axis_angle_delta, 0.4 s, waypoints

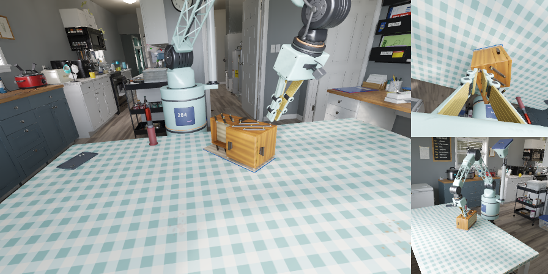R 649 349 205, -38 -15 -91, 27 -96 5, 13. Base. Camera 1326 29 430, -92 7 -39, 10 99 -6

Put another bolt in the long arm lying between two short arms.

position: 0.0 -0.1 1.5; rotation: -0.43 0.91 0.01 0.2
